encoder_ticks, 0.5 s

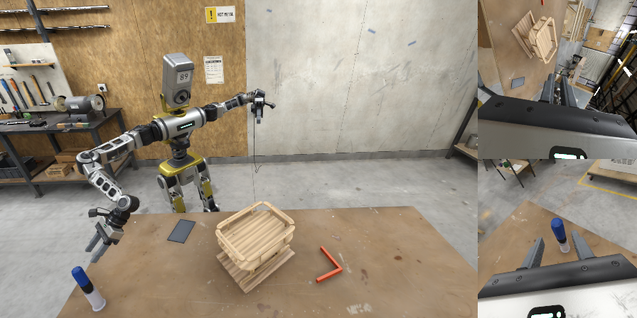R joints 95 75 -112 87 -139 88 -71, 419 -640 260, 0 -80 -61, -100 0 0, 54. L joints 83 96 -60 120 -49 50 -120, 411 275 490, 58 -70 -42, 27 -32 91, 13. Torso joints 473. Base. Camera 1180 -623 944, -62 59 -51, 71 71 -4
3131,2907,778,3034,465,3050,1245,54,2990,3141,1366,3409,1495,2619,680,13,473,0,0,2048

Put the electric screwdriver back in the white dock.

done
